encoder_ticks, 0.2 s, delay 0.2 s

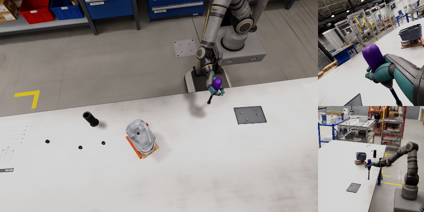R joints 90 27 43 122 100 43 -65, 478 -217 150, 69 66 -30, 67 -74 -6, 0, tips 14 38 103, 18 53 104, 4 42 104. Torso joints 431. Base. Camera 883 -536 870, -46 1 -89, 11 99 -4
3074,2355,2535,3433,3191,2538,1305,0,14,38,103,18,53,104,4,42,104,431,0,0,2048

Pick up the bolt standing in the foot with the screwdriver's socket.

3026,2452,2471,3262,2858,2687,1492,0,12,43,101,18,52,104,4,40,102,431,0,0,2048
